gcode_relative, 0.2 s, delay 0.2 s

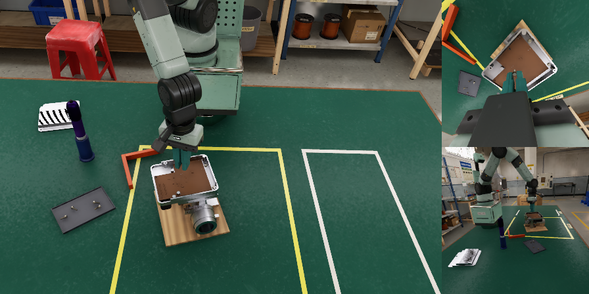R 437 -41 175, 0 0 -100, 31 95 0, 8. Camera 1090 14 869, -72 4 -70, 1 100 5

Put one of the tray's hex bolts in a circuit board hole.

G91 G1 X-12.8 Y5.1 Z-2.8 A0.4 B0.1 C11.8 S7.1
